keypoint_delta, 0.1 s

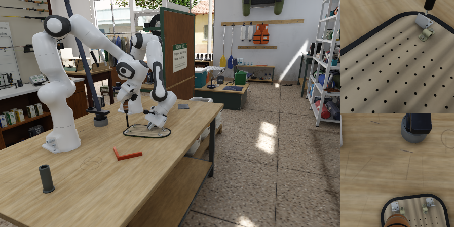R -292 384 1412, -49 84 22, 41 0 91, 33. L -153 579 1448, -60 70 -39, -54 0 84, 0. Camera 605, -1 32 95, 100 2 0

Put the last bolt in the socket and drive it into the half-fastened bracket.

R500501500505501509496501491 L500502500498500504503500496
